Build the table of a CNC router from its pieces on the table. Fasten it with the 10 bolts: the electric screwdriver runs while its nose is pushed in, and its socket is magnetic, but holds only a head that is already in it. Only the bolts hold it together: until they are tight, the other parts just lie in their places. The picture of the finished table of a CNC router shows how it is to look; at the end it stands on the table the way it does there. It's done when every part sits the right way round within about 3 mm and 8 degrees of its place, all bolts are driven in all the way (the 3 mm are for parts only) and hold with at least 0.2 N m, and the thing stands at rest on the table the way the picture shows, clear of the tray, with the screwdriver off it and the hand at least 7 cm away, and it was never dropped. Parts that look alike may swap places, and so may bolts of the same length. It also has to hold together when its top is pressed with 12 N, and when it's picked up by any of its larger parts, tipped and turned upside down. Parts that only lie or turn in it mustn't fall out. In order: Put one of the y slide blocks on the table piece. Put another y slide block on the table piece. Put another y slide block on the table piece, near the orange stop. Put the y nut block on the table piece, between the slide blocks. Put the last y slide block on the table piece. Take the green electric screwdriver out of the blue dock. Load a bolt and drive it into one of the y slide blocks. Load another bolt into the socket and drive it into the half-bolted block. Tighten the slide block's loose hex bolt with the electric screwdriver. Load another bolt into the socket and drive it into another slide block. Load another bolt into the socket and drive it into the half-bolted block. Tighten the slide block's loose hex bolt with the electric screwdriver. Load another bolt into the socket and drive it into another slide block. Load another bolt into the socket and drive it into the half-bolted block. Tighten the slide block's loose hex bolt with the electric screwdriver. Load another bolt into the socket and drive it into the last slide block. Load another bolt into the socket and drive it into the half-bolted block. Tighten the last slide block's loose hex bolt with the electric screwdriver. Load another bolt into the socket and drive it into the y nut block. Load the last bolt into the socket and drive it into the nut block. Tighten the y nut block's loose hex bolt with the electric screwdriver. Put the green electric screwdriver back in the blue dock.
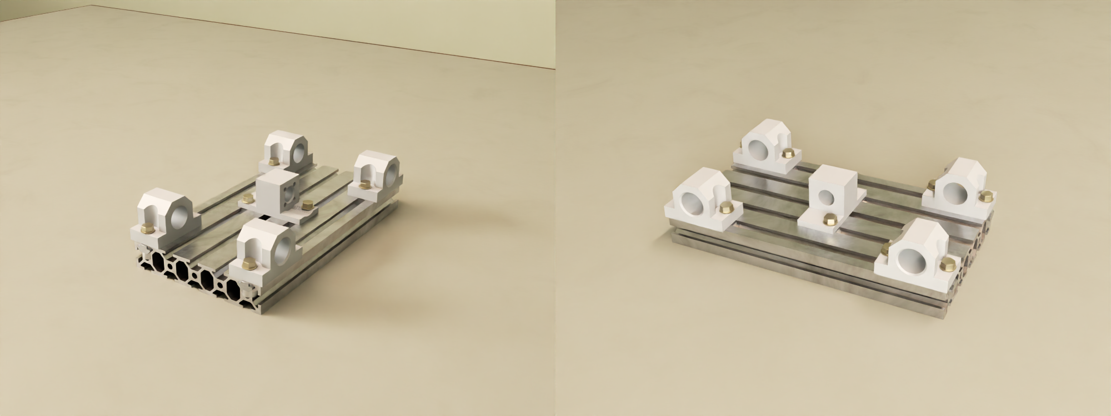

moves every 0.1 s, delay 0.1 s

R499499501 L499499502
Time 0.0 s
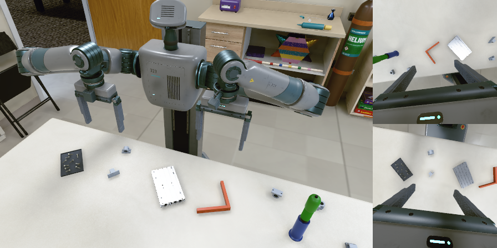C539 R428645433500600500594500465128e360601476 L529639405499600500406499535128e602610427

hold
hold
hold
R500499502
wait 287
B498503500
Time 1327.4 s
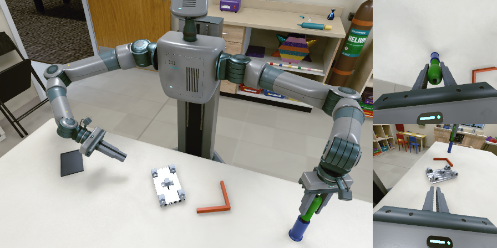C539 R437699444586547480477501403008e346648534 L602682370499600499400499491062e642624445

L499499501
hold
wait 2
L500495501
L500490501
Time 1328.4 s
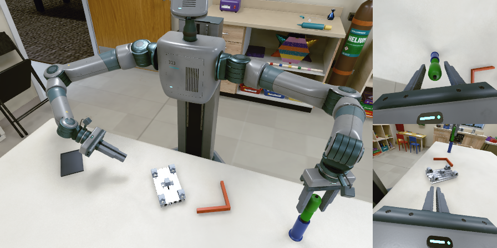C539 R437699444586547480477501403008e346649534 L602673370499600499400499491062e641622444

L500449501
L499451502
L499460502
L499470502
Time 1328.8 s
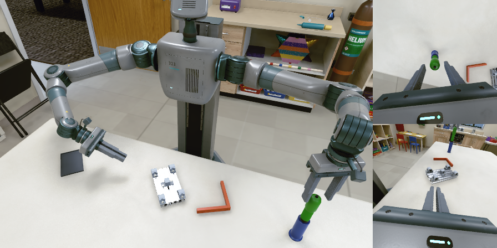C539 R437699444586547480477501403008e346649534 L602660370499600499400499491062e639617442

L500481502
L500490501
hold
hold
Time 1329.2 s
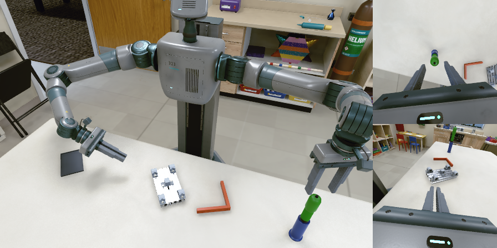C539 R437699444586547480477501403008e346649534 L602654370499600500400499491062e638615441

hold
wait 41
R500499501500500500536
hold
hold
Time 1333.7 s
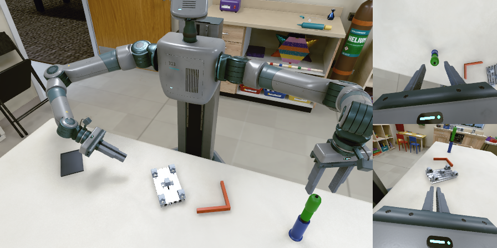C539 R437699444586547480477501403044e346649534 L602654370499600500400499491062e638615441

hold
hold
hold
hold
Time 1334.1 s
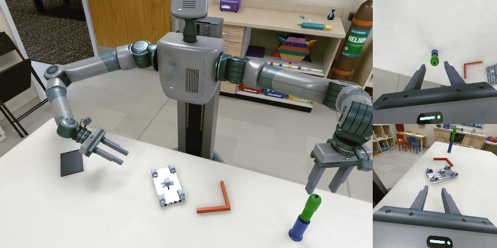C539 R437699444586547480477501403044e346649534 L602654370499600500400499491062e638615441

hold
hold
hold
hold
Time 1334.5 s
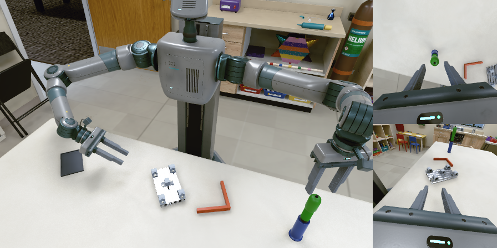C539 R437699444586547480477501403044e346649534 L602654370499600500400499491062e638615441

done
